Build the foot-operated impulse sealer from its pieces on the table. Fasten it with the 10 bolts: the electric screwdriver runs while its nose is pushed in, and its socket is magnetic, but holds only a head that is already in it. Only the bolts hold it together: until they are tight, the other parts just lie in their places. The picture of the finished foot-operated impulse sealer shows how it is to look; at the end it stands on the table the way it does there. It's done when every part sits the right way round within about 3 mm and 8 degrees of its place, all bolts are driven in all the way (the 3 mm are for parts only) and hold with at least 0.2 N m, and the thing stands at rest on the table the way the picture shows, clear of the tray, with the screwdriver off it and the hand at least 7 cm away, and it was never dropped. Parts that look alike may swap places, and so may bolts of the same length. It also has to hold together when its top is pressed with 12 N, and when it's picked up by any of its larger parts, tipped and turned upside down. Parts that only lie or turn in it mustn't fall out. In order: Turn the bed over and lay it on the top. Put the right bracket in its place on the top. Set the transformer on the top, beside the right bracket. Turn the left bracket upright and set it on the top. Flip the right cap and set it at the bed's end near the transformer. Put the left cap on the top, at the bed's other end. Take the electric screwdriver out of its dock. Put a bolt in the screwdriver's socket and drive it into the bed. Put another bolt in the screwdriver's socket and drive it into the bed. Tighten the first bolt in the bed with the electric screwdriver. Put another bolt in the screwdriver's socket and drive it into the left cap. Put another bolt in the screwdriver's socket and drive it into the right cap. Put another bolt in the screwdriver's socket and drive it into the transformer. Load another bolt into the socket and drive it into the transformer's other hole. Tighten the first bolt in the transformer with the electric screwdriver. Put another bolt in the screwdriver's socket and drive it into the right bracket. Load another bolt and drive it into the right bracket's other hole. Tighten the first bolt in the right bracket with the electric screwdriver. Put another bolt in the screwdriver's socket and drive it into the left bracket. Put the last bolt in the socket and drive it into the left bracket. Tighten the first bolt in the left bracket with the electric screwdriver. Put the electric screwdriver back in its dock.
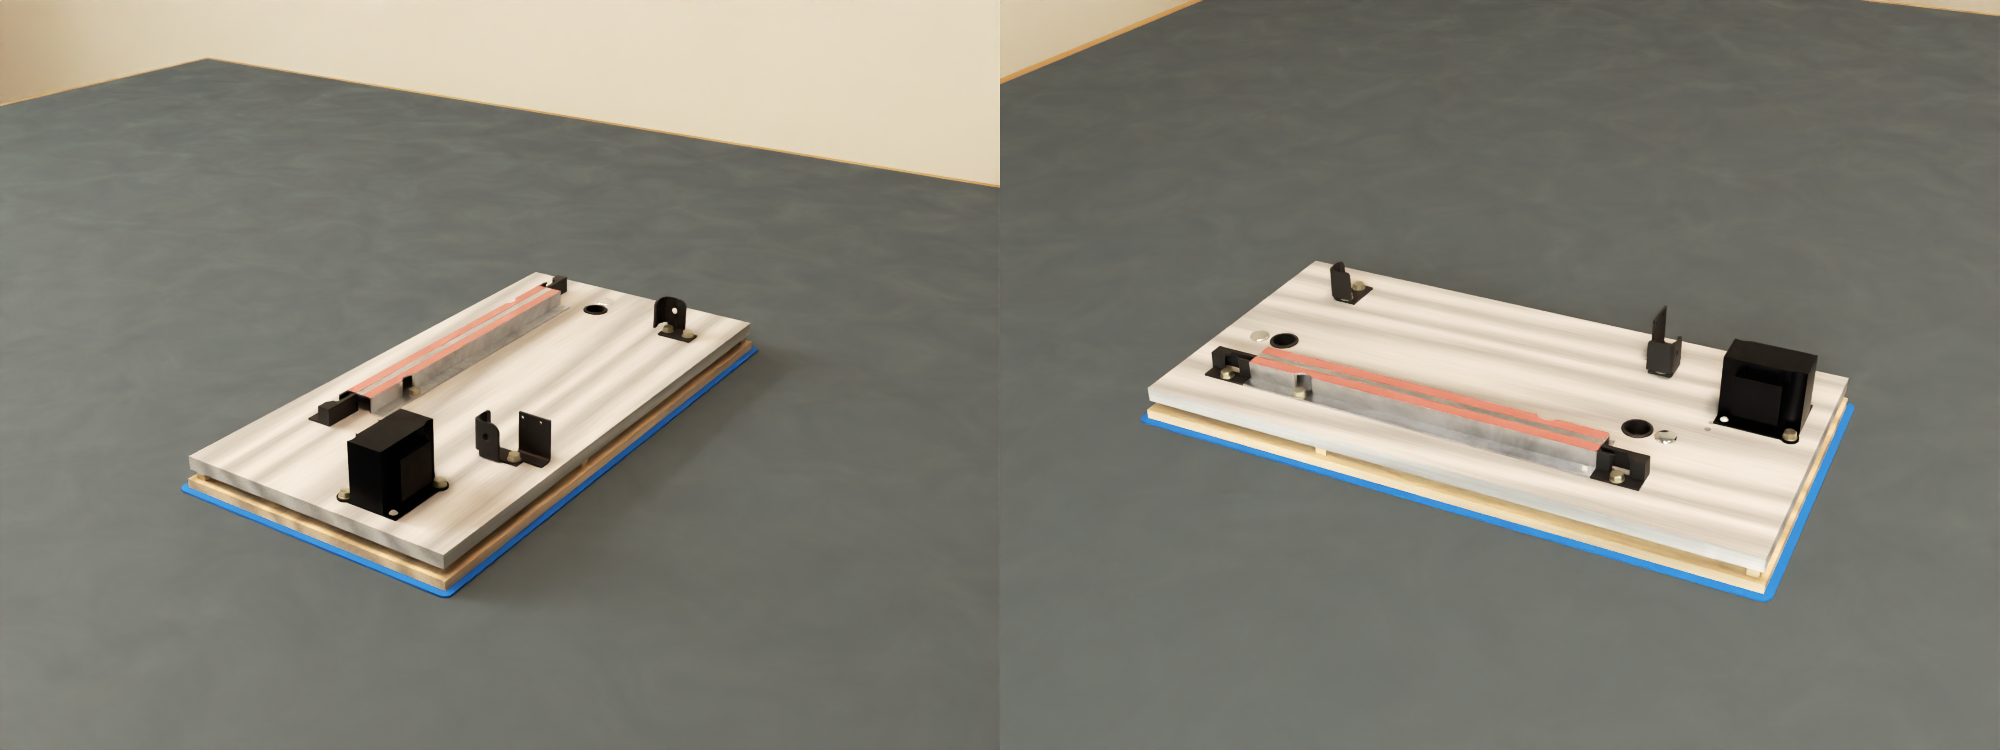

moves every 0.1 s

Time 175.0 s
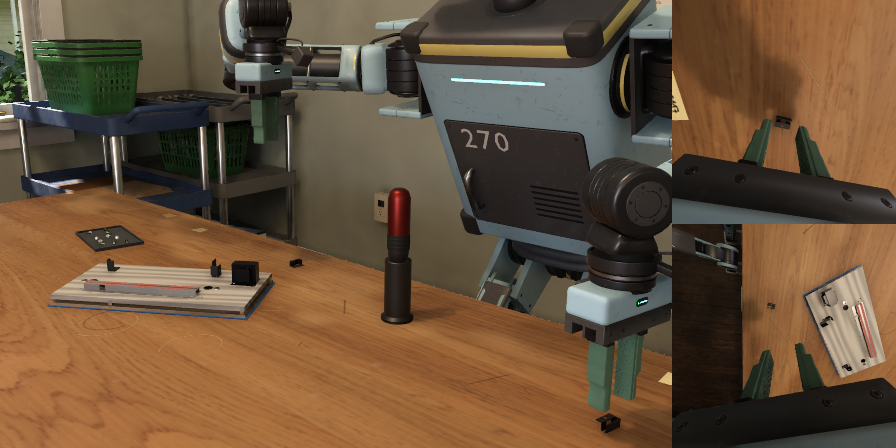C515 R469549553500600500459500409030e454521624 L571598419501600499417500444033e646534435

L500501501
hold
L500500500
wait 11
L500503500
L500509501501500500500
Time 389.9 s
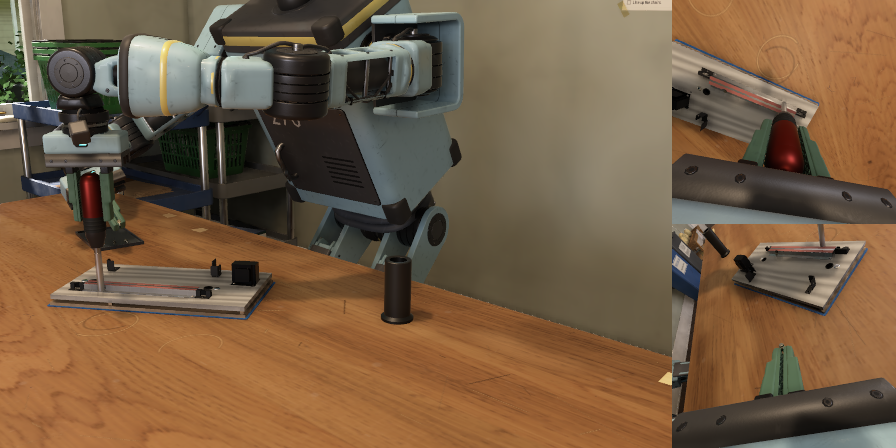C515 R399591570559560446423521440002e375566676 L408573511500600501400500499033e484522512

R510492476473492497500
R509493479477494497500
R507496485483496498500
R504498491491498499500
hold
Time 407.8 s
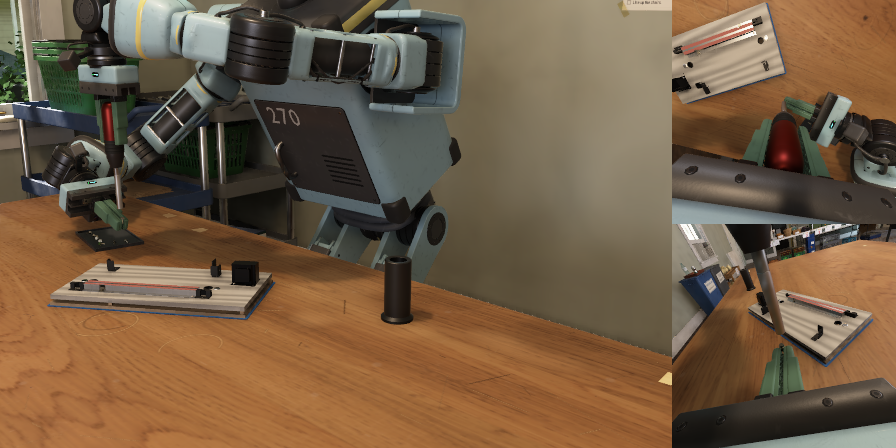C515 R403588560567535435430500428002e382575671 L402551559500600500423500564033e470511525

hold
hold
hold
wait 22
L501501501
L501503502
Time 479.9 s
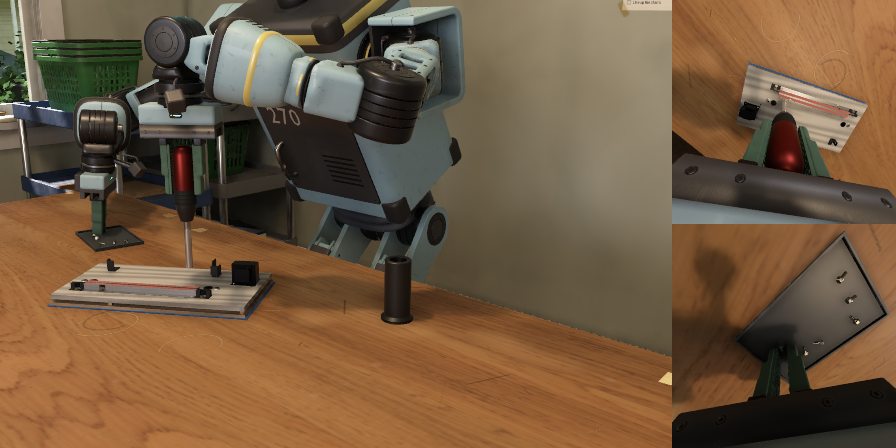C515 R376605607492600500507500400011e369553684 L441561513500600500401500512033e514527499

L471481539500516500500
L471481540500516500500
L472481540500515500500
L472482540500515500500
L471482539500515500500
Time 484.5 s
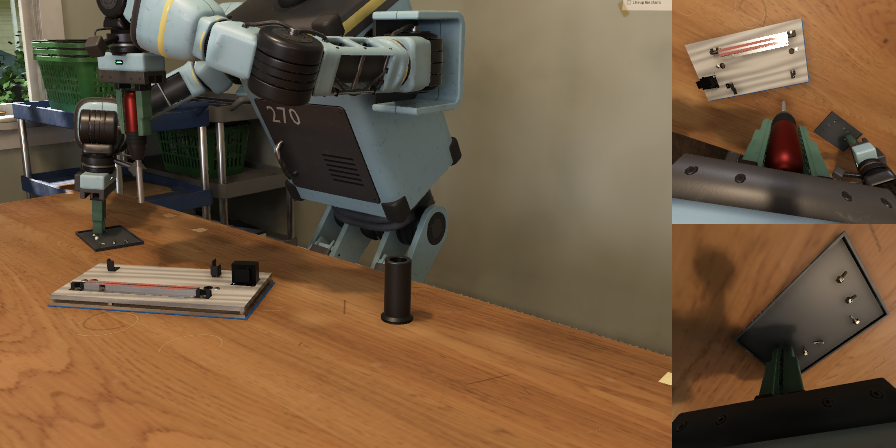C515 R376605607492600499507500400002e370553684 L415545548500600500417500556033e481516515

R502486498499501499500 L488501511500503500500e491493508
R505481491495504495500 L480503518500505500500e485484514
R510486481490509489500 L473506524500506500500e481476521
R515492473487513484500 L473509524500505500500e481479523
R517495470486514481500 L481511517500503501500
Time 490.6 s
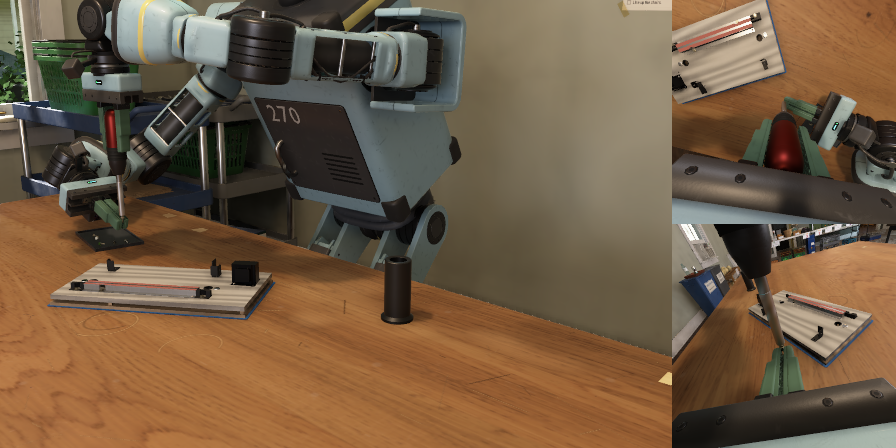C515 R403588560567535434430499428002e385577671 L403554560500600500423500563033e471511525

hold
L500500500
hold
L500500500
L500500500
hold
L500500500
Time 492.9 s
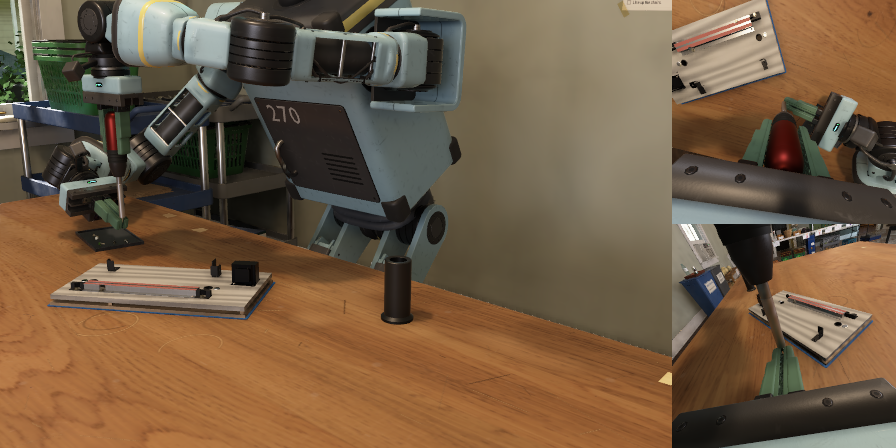C515 R403588560567534434430499428002e385577671 L403555560499600500423499563033e471511525

L501499501
L500499501
hold
L499499500
hold
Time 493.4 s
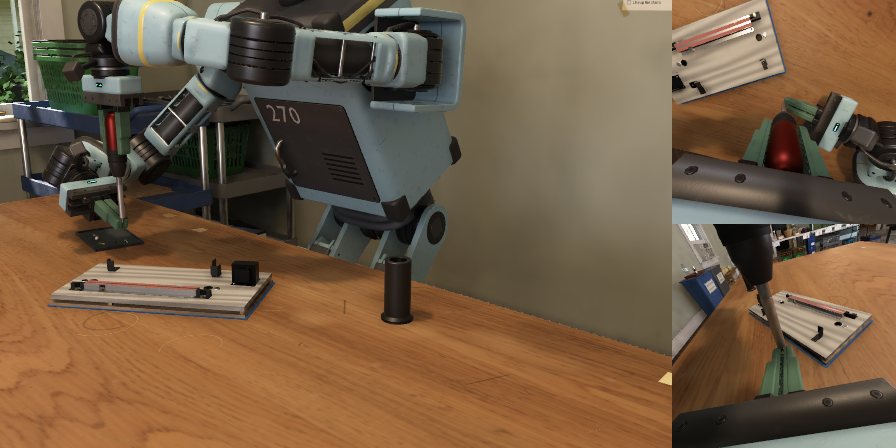C515 R403588560567534434430499428002e385577671 L403555560500600500423500563033e471511525

R500500500
L500499500500496500500
L500499500500488500500
L501499500500483500500
R500500500500500500497 L501499500500481500500
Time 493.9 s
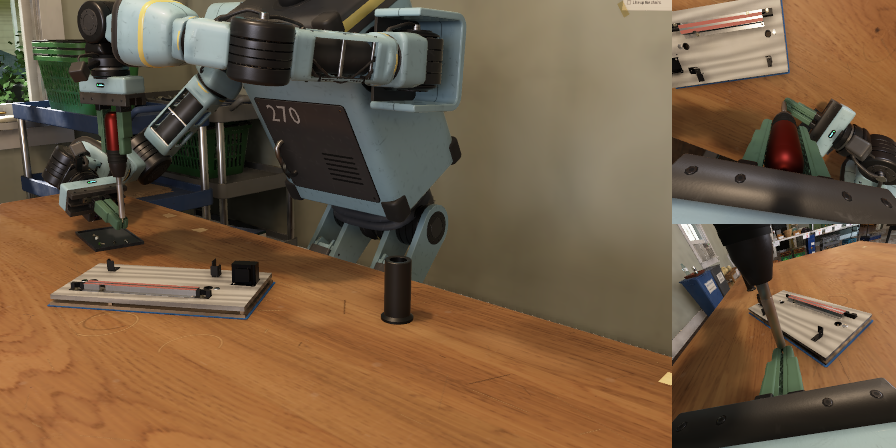C515 R403588560567535434430499428001e385577671 L403555560500600500412500548033e471511525

L500499500500481500500
L500499500500481500500
R500500500500500500504 L500499500500481500500
L500499500500481500500
L500499500500481500500
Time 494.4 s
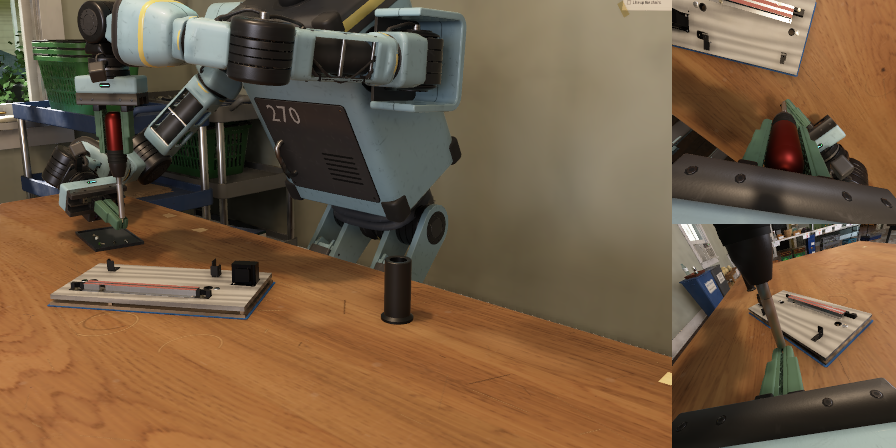C515 R403588560567534435430499428001e385577671 L403555560500600500401500513033e471511525

L500499500500482500500
L500499500500482500500
L500499500500481500500
L500499500500481500500
L500499500500481500500
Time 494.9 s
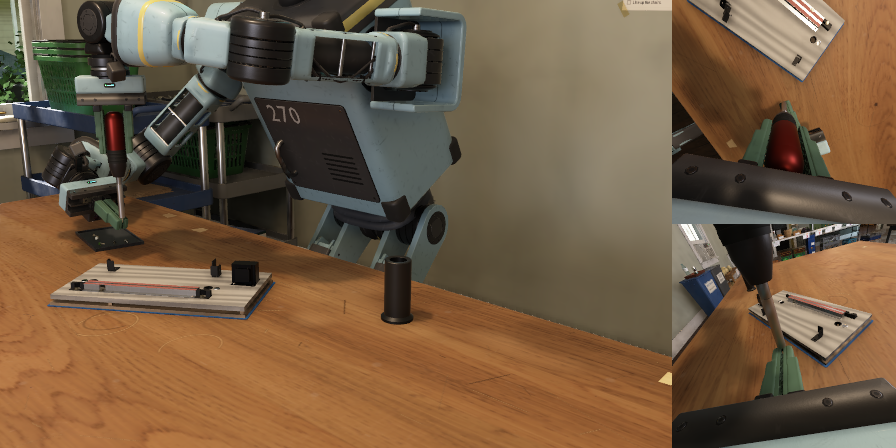C515 R403588560567534434430499428001e385577671 L403555560500600500402500478033e471511525

L500499500500481500500
L500499500500482500500
L500499501499482500500
L500499501499481500500
L500499500500481500500
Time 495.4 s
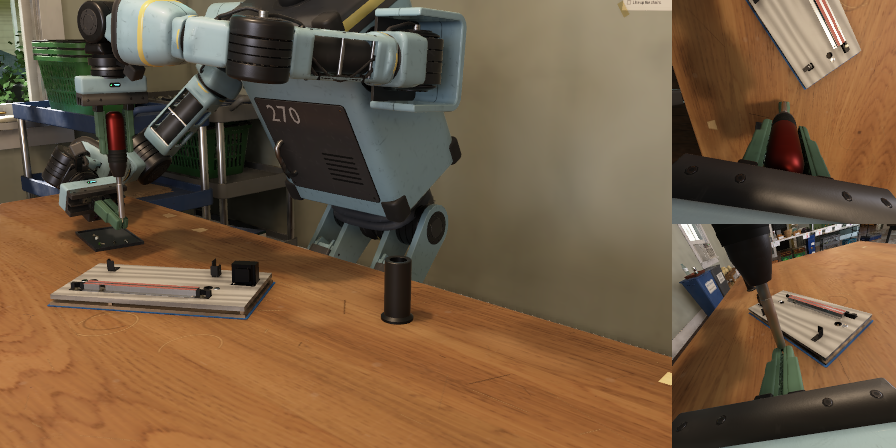C515 R403588560567534435430499428001e385577671 L403555560500600499416500445033e471511525

L500499499500481501500
L501499499500486501500
L500499500500493500500
L500499500
hold
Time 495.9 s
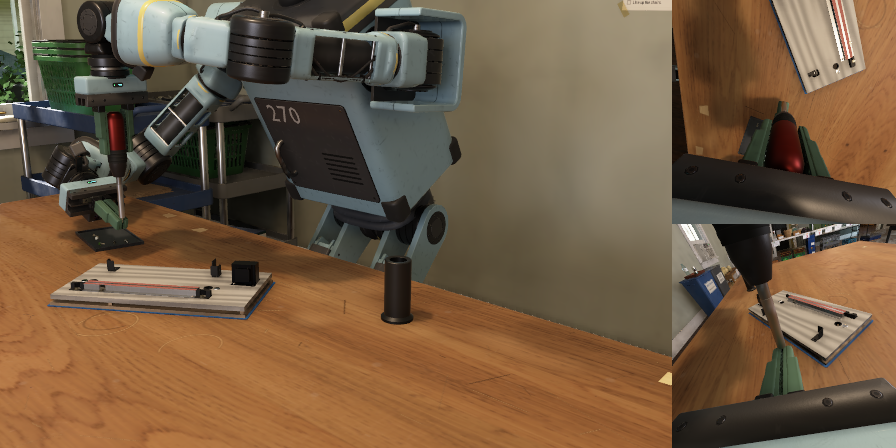C515 R403588560567534434430499428001e385577671 L403555560500600500427500432033e471511525

hold
Le499505500
hold
hold
hold
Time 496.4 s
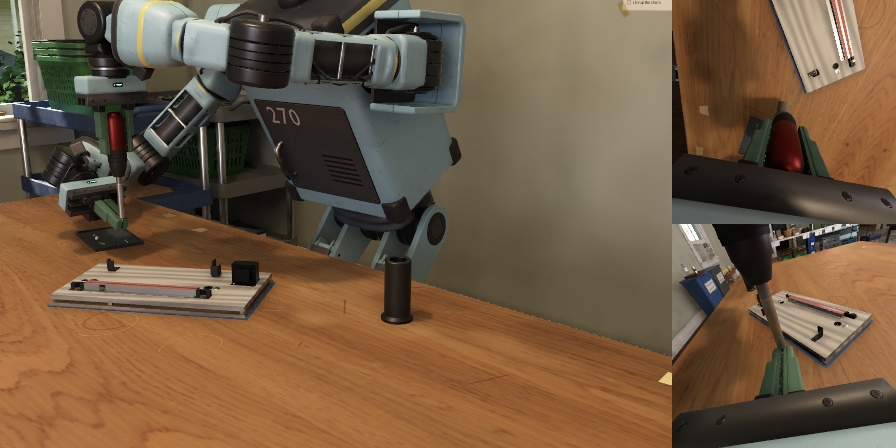C515 R403588560567535434430499428002e384578671 L403555560500600500427500432033e471512525

hold
hold
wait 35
R500500500500500500514
R500500500500500500508
hold
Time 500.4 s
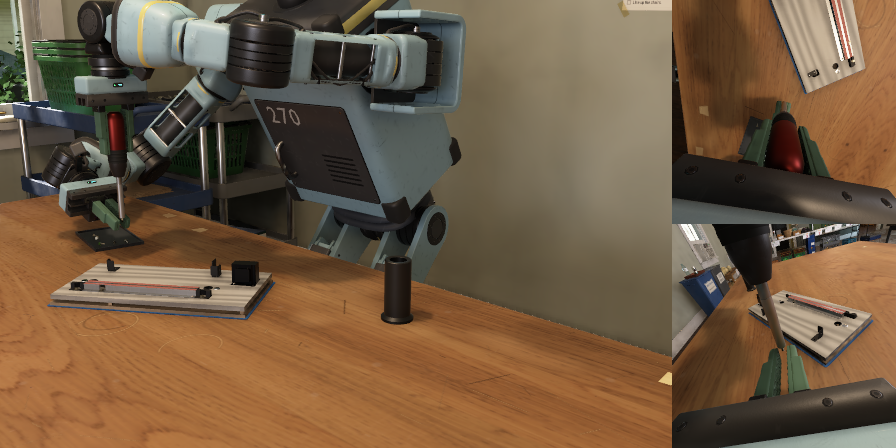C515 R403588560567534434430499428010e384577671 L403555560500600500427500432033e471512525

L500500500
hold
hold
R500500501
R494498506501500500500
R487496513503501499500
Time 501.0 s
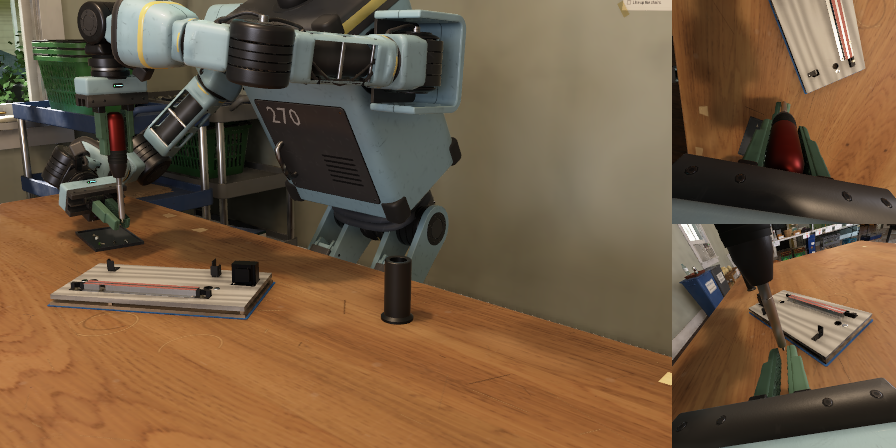C515 R402588561567535435430500428010e384577671 L403556560500600500427500432033e471512525

R487498514510505495500
R493502510518509490500
R497503506522511488500 L504494498500501500500
R498504506524513488500 L509488495500503500500
R498504506524514488500 L520490486500507500500
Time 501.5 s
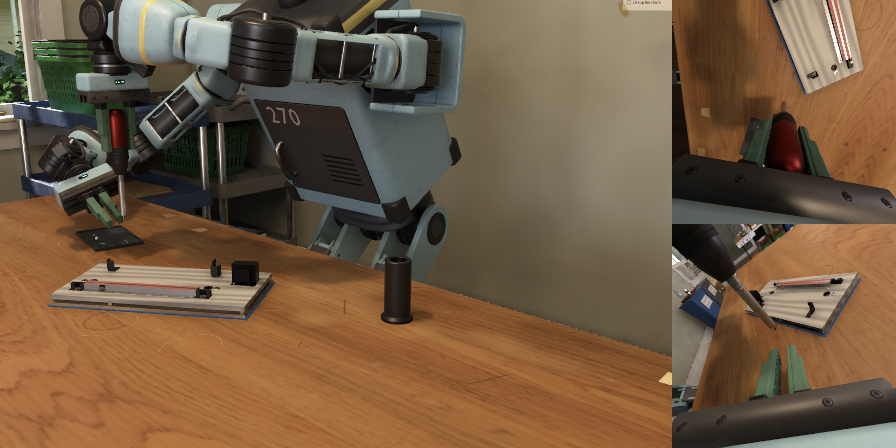C515 R398588567563545437422533446010e380572676 L405553559500600500425500434033e472511524

R499504506523514488500 L532498478500511500500
R499504505523515488500 L539502473500512500500
R498504505523516489500 L539503472500513500500
R498504507522517489500 L538503472500513499500
R498503507521517489500 L537503473500513499500
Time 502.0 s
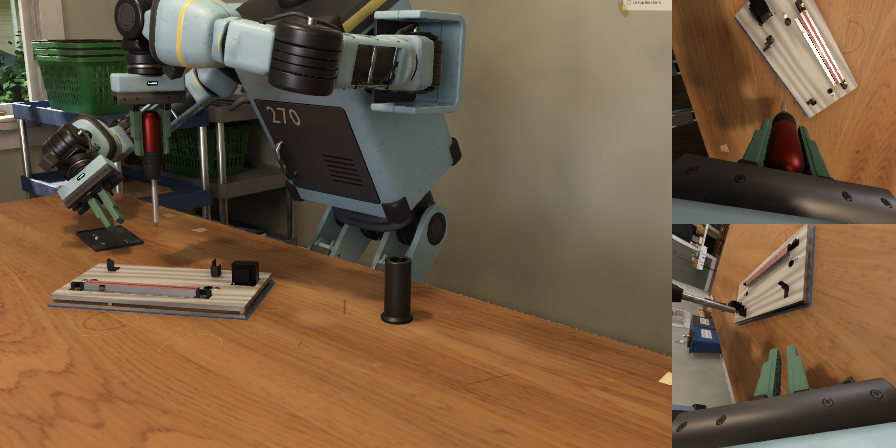C515 R397590570556558441424564490010e376566678 L424554545499600499412499452033e490513508

R498504506521518489500 L539503473500513499500
R498504505521519490500 L540502472500513499500
R499504506521519490500 L540502473501513500500
R498503506520520490500 L540503474501513500500
R498503507520521491500 L540504474500513499500e546502489
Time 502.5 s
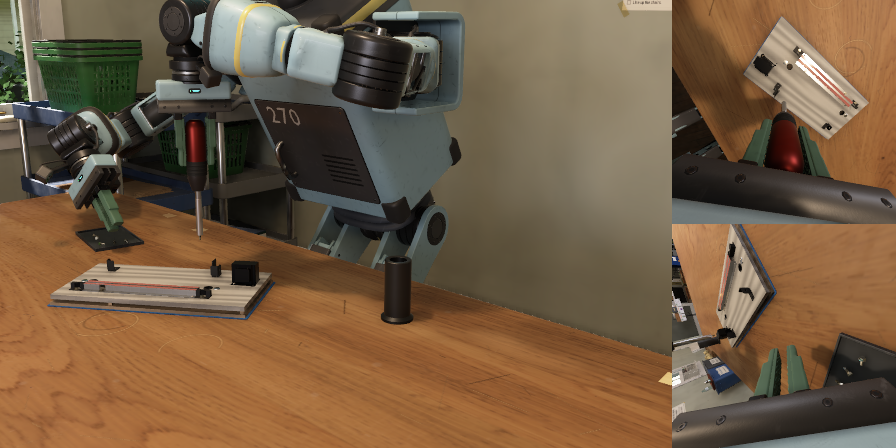C515 R396593573549570447443571542010e373562678 L445556531499600500403499475033e514517498

R497503506519522492504 L539504474500513499500
R497503506518522492500 L538506475500513500500
R498504507518522492500 L537509476500512500500
R497503507517523492497 L528510481500509500500
R498503507517524493500 L516512489500505499500
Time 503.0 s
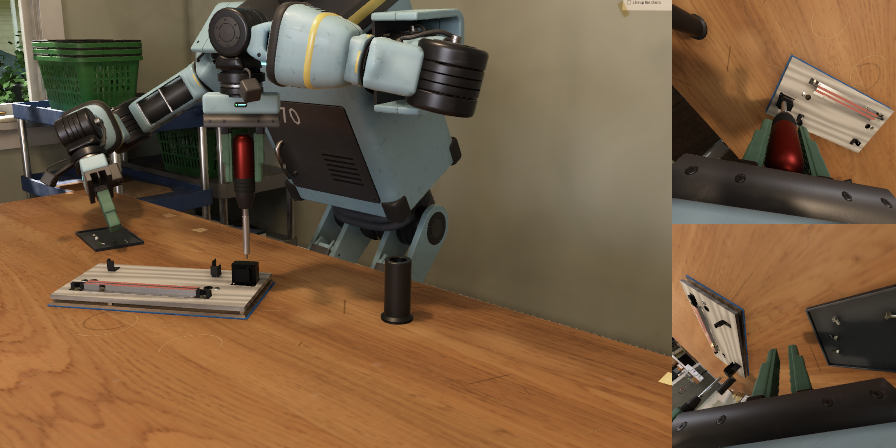C515 R394594576539580454480556580011e372560678 L465560518499600500400499497033e538520496

R497503507517524493500 L506509496
R497503506516524494500
R498503506515525495500
R498503506514526495500
R498503507514526495500
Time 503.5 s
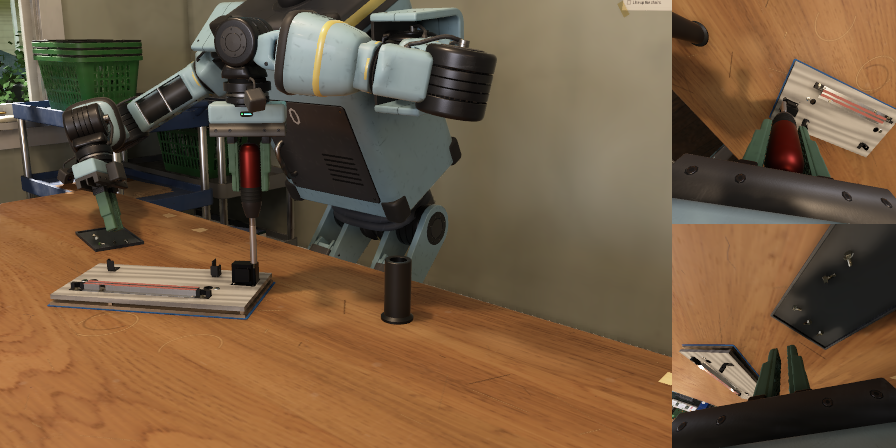C515 R393596580529588463526530592011e371559676 L466563517500600500400500499033e539521496

R498503507513526496500
R498503506513527497500
R498504506512527497500
R497503506511527498500
R497503507511527498500
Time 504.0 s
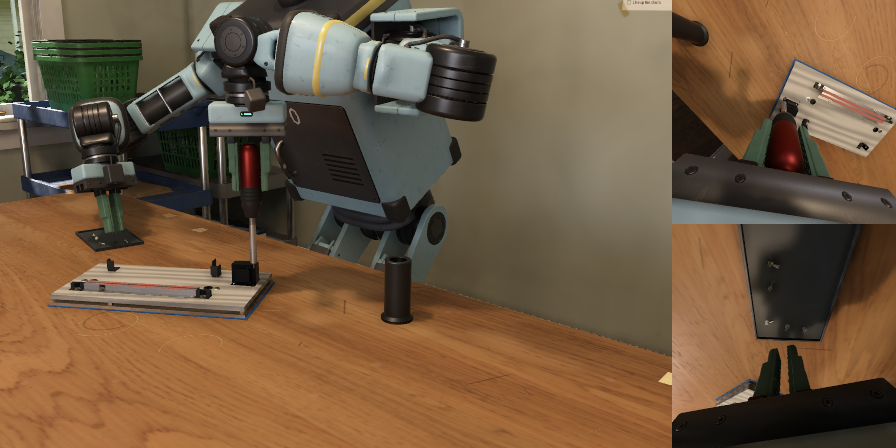C515 R391598584518594472570507571011e372561674 L466563517500600500400500498033e539521496

R498502506509522499500
R498501504506516499500
R499500502503509500500
hold
hold
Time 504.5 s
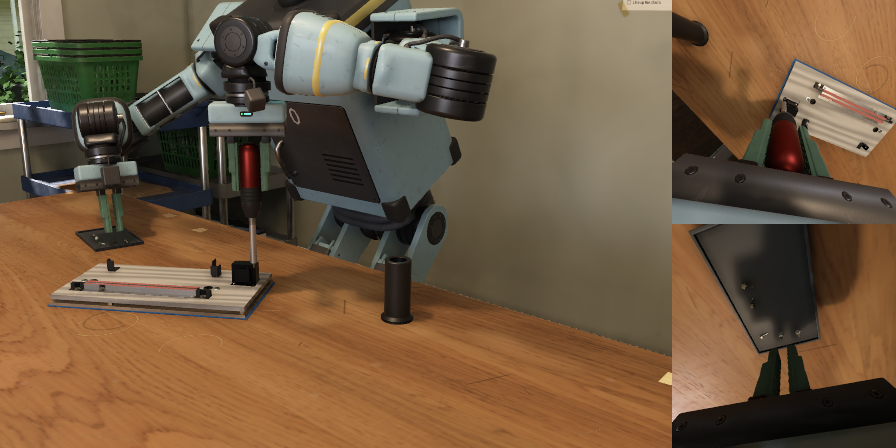C515 R391598585513597478586501551011e372562672 L466563517500600500400500498033e539521496

hold
hold
hold
hold
hold
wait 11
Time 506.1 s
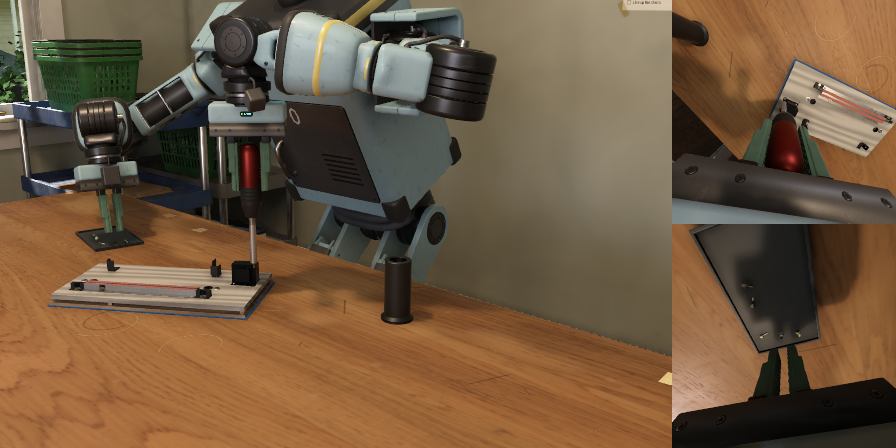C515 R391598585513597478586501551011e372562672 L466563517500600500400500498033e539521496

hold
hold
hold
hold
hold
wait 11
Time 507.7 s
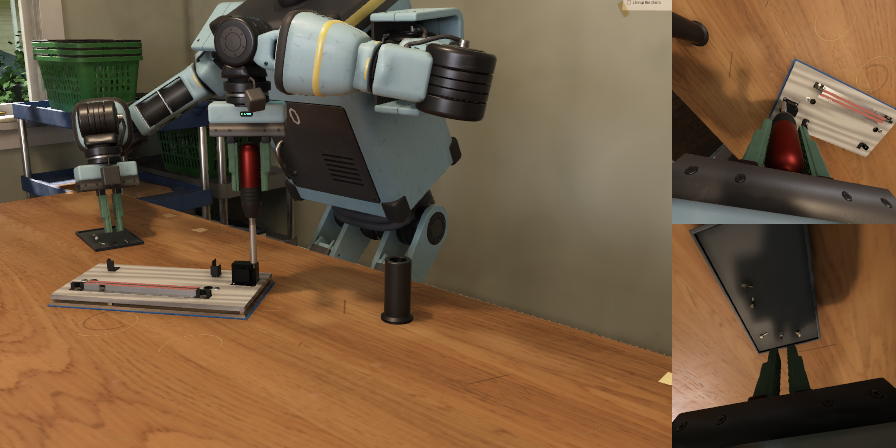C515 R391598585513597478586501551011e372562672 L466563517500600500400500498033e539521496

hold
hold
hold
hold
hold
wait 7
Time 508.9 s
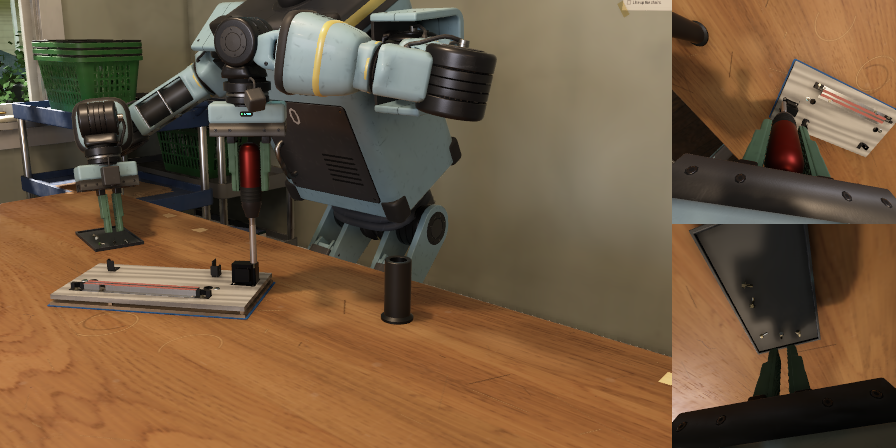C515 R391598585513597478586501551011e372562672 L466563517500600500400500498033e539521496

R500503500499503499500 L500502500
R500508499497507498500 L499507499
R499510499496509497500 L499511499
R499511500495510497500 L499512499
R499510500496508498500 L500510500
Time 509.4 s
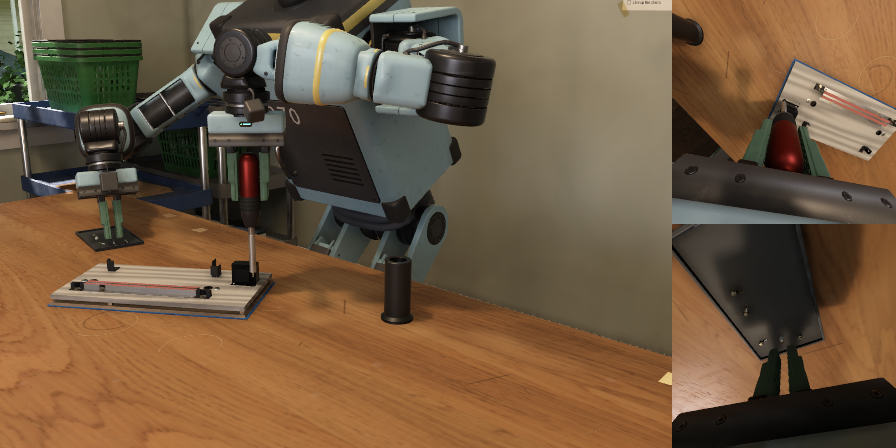C515 R390602585513595471592500540011e374564677 L466567517500600500400500498033e540523496

R501508500498504499500 L499507501
R500505499499502500500 L499504501
L500502501
L500501501
L500502500
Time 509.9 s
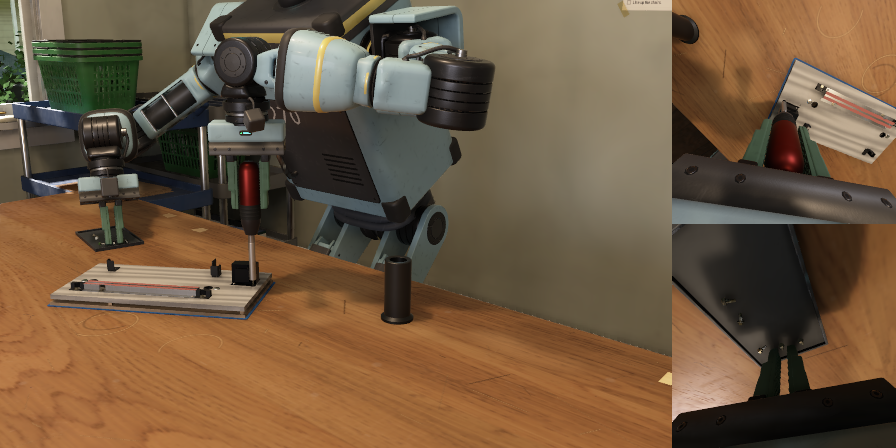C515 R390604585512594468593500536010e375565678 L466570517500600500400500498033e539524496

hold
hold
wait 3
Re510513499 Le498517502
hold
hold
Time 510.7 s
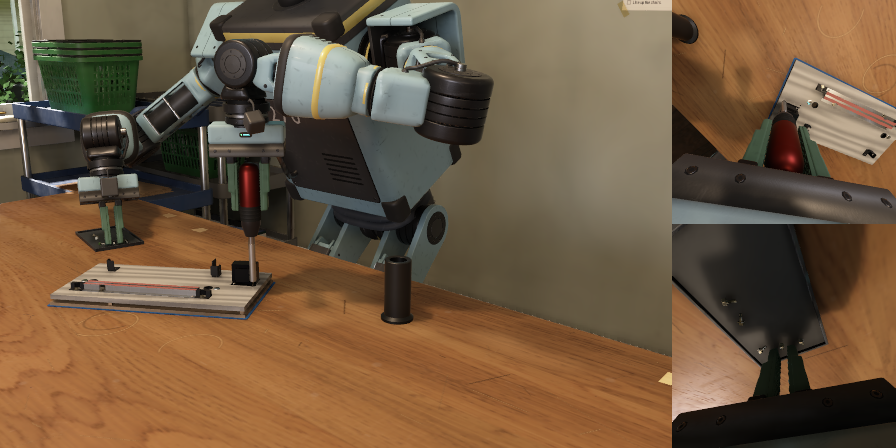C515 R390604585513594468593500536010e378568678 L466570517500600500400500498033e539529497

hold
hold
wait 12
R501501500500500500497
L500497500
R501501500500500500497 L500495500
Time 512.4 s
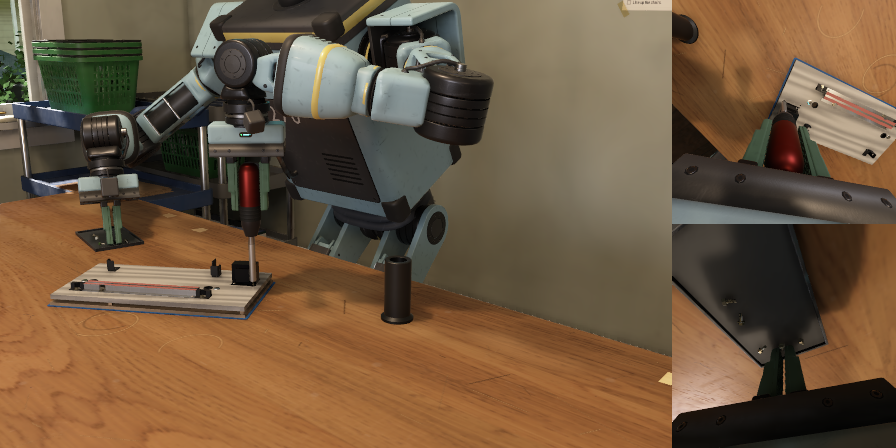C515 R390604585512594468593500536005e378568678 L466570517500600500400500498033e539528497

hold
L499499500
R500501500 L499501499
L500502500
L500502500
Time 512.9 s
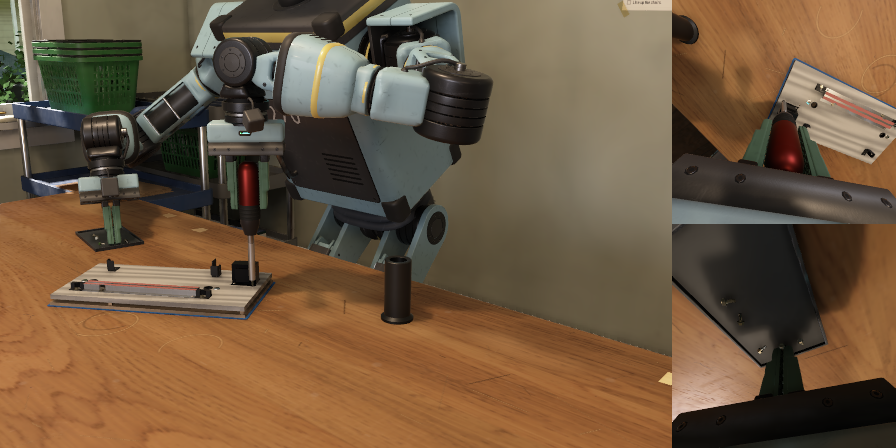C515 R390604585512594468593500536002e378568678 L466570517500600500400500498033e539528497

L500501500
hold
hold
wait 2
Re509511498 Le499512502
hold
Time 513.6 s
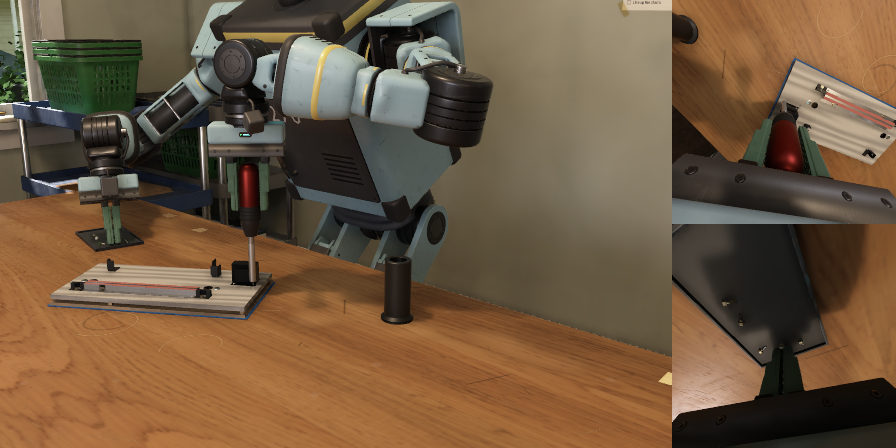C515 R390604585512594468593500536002e379570678 L466570517500600500400500498033e539531497

hold
hold
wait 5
L500500501
L500502501
L500503500
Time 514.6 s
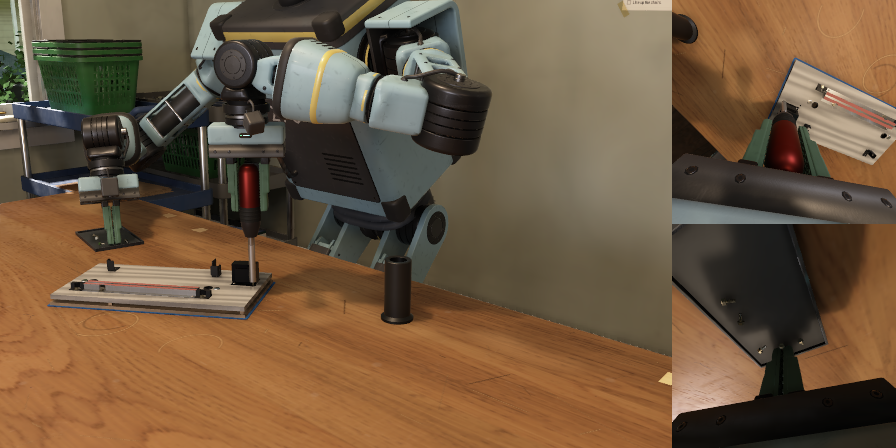C515 R390604585512594468593500536002e380571677 L466571517500600500400500498033e538532497

L500504500
L500505500
hold
hold
L501503500
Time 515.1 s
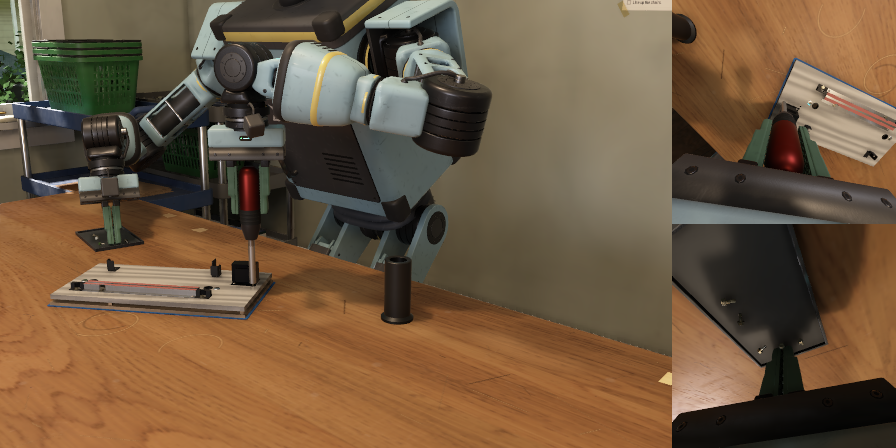C515 R390604585512594468593500536002e380571677 L466571517500600500400500498033e539532497

hold
L500503501
L500503501500500500500
hold
L500503500
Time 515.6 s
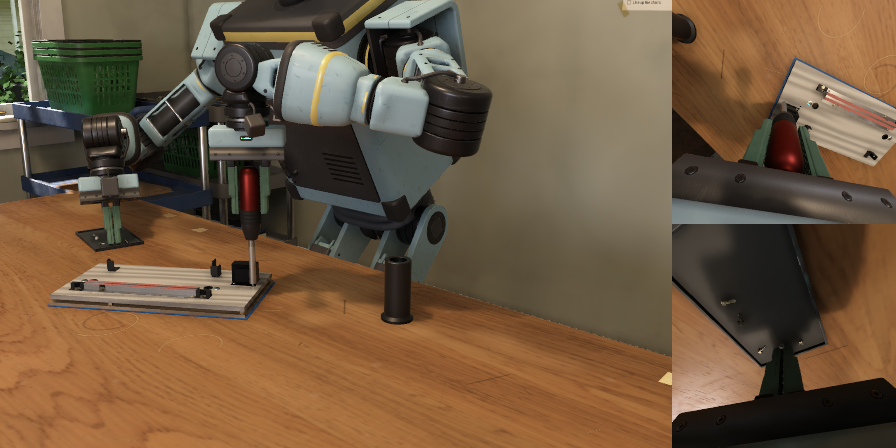C515 R390604585512594468593500536002e380571677 L466572517500600499400500498033e539532497

hold
hold
hold
hold
hold
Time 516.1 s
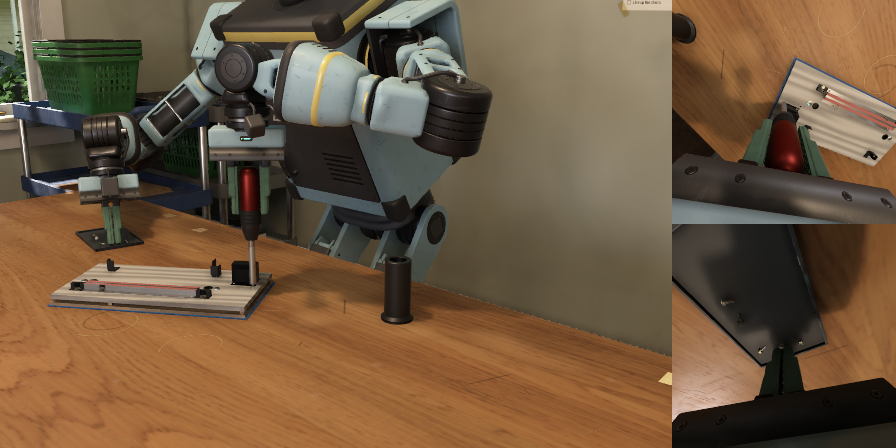C515 R390604585512594468593500536002e380571677 L466572517500600500400500498033e539532497

hold
hold
hold
Le498520504
hold
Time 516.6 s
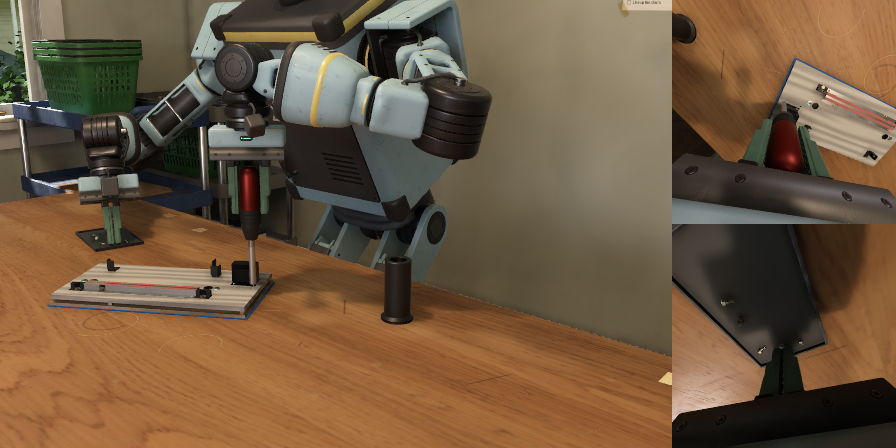C515 R390604585512594468593500536002e380571677 L466571517500600500400500499033e538535498

hold
hold
hold
hold
hold
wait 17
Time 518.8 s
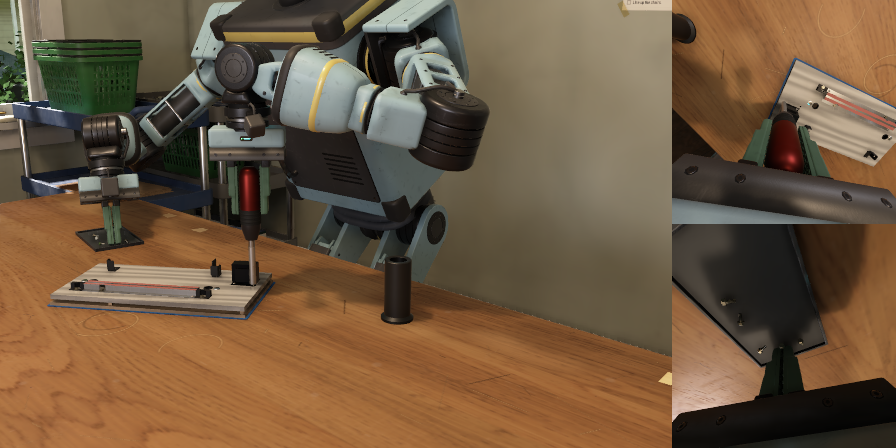C515 R390604585512594468593500536002e380571677 L466572517500600500400500499033e538537498

hold
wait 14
R500496500500498500500 L500500500
R501485499499496500500 L500495500e501494499
R501481497497490502500 L500487499e500486497
R502488495495480504500 L500477499e499479496
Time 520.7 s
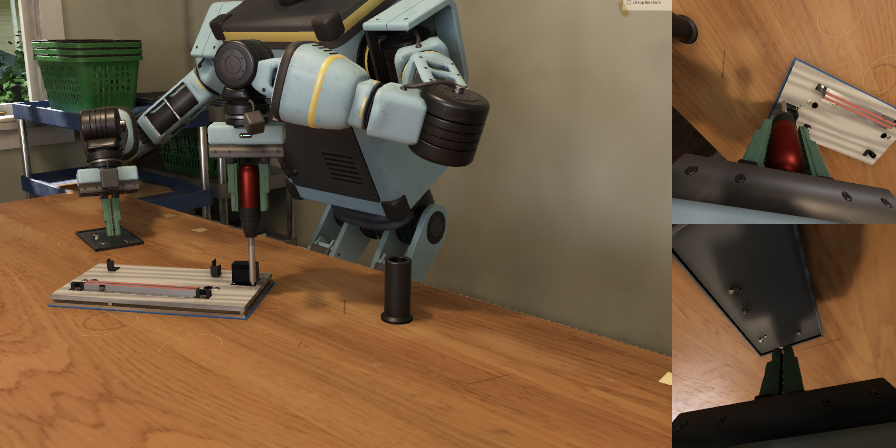C515 R391599584514593467590502543002e378569677 L466569517500600500400500499033e538534498

R503495494493474505500 L492475505500503500500e490474495
R503496493492472506500 L478476513500507500500e476469496
R503497492491472506500 L467481521500511500500e464469498
R502497492490472506500 L462485526500513500500e457475502
R504499494490472507500 L460489528500513500500e454478505
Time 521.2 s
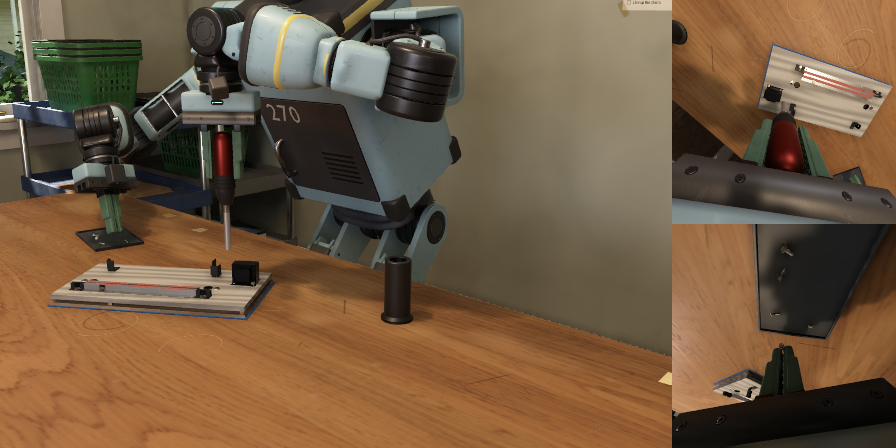C515 R392597581522590463556520580002e376566676 L453559525500600500401500513033e523520497

R503497493490473508500 L458488527500513501500
R504497493490473508500 L458489527500514501500e453489513
R504496492489473507500 L458489528500514501500
R504497493488474507500 L459491528500513500500
R504497494488474508500 L459491528500513500500
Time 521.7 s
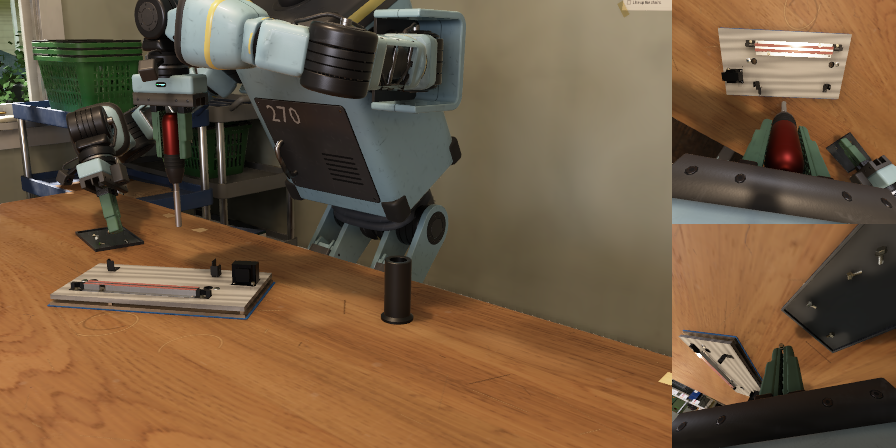C515 R394596577530586458507542590002e375565675 L431553540500600500407500538033e497513504

R504496494487474509500 L459490528500514501500
R504496493487474509500 L458490528500514501500
R503496492487475509500 L458491527500513501500
R503497493486475509500 L460493527500513501500
R503497493485476510500 L469500523500510501500
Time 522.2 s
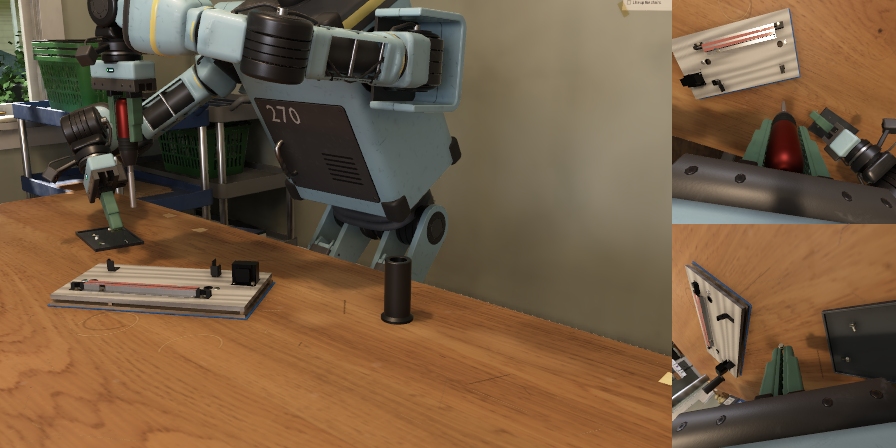C515 R396594573537580454458559569002e374564674 L408549555500600500420500560033e476509520

R504497494485476510500 L479509516
R504496493485476510500 L489511508
R504496492485476510500 L496506503500500500500
R504496492484477511500
R503497494483477511500
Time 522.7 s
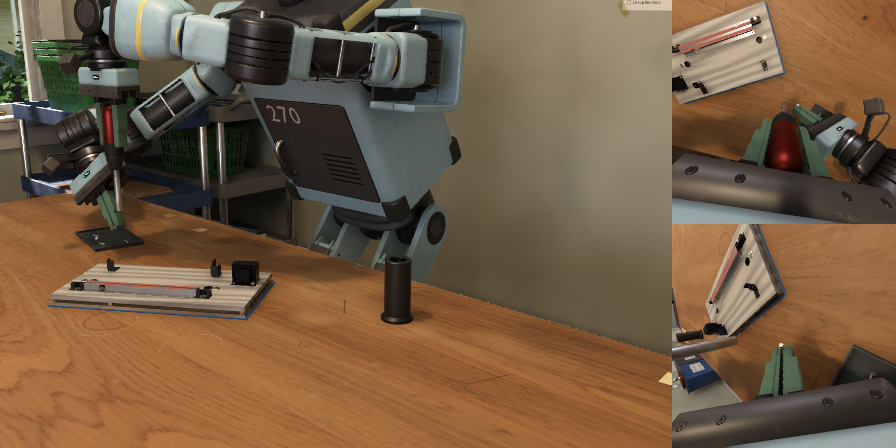C515 R398592569544574450425561524002e375565672 L402552560500600500423500563033e470511526

R503498494483478511500
R504498493483478511500
R504497493483478511500
R504496493482479512500
R504496493481480512500
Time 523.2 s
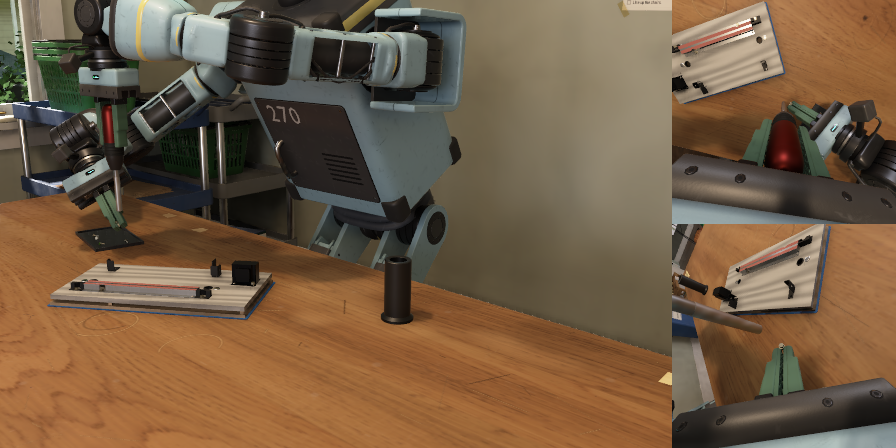C515 R400590565551567446414543472002e376566671 L402552559500600500422500563033e470511526

R504497493481480512500
R503497493481480512500
R503496493481481512500
R503496494484484510500
R502498496487488508500
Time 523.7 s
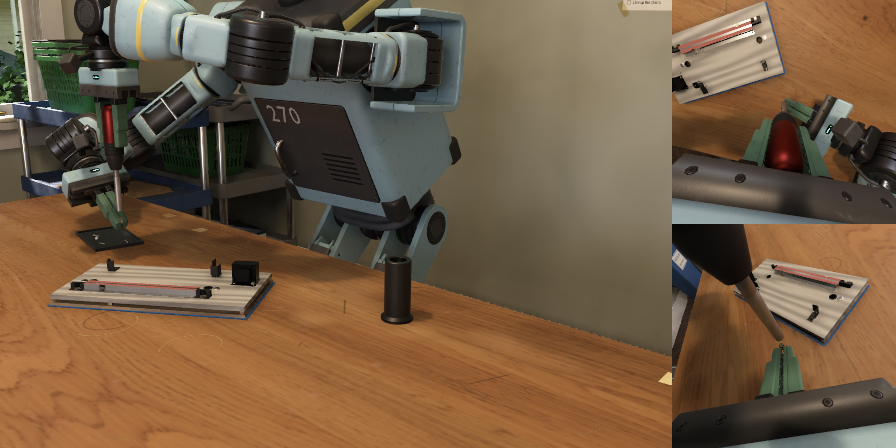C515 R402588561557560443425509434002e377568668 L402552559500600500422500563033e470511526

R501499498492492505500
hold
R500499500
hold
R500500500
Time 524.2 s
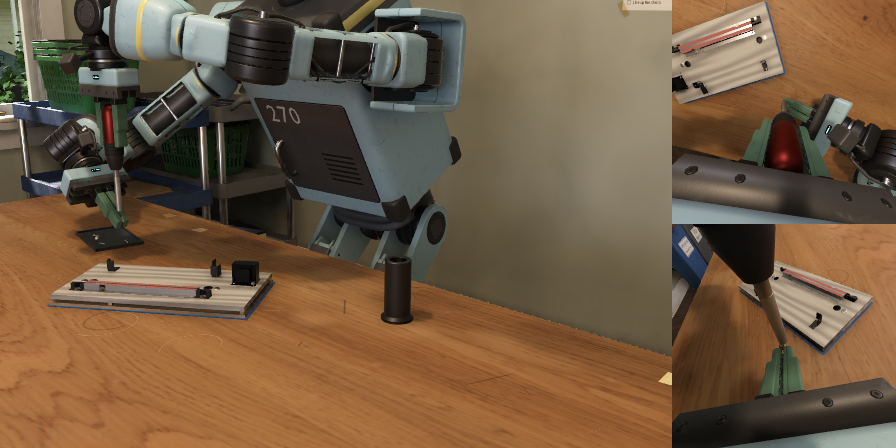C515 R402588561558558443430501429002e377569668 L402552559500600500422500563033e470511526

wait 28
L501499500
L501500501
L501501501
L502502501
L502502501
